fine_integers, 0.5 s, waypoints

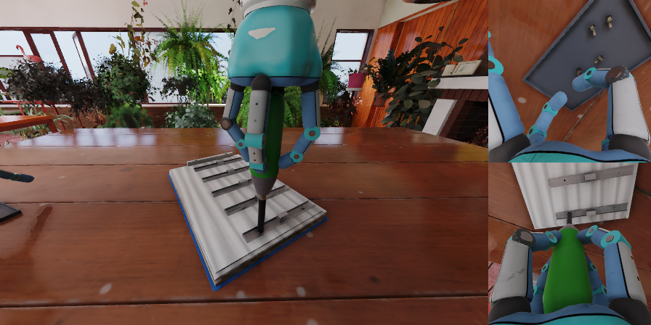R 313 -132 139, 2 0 -100, -70 -71 -1, 26, tips 0 -20 122, 20 0 122, 0 19 122, -21 0 122. L 537 318 32, 0 0 -100, 70 71 0, 14, tips 0 14 111, 96 0 109, 0 -14 112, -93 0 111. Base. Head -24 25. Camera 162 -37 213, 83 -36 -42, -40 -92 0
31334,-13209,13851,-28988,11944,-237,2606,0,-2028,12188,2018,0,12204,0,1918,12233,-2058,0,12191,53687,31768,3221,11905,29040,23,1441,0,1377,11114,9610,0,10854,0,-1405,11150,-9328,0,11116,0,0,0,-4145,4368

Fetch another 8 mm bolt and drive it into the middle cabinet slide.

31294,-13251,13547,-28984,11973,-226,1155,100,977,10187,-1983,0,8804,400,-2079,8939,1838,-100,8998,53706,31765,3213,11905,29044,21,1451,0,1382,11108,9680,0,10821,0,-1417,11145,-9642,0,10810,5,2,-5,-4172,4368
